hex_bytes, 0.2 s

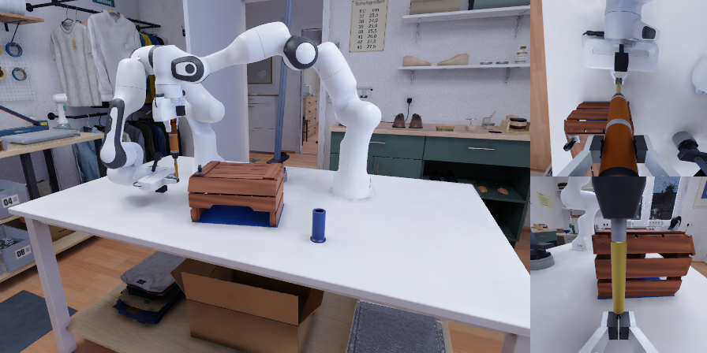R -359 374 1185, 97 4 -23, -23 0 -97, 2. L -351 166 1184, -1 100 0, 17 0 99, 31. Camera 468, 0 29 96, 100 1 0

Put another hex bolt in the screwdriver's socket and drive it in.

7F5800800800819807C7C800800800800800800FFF
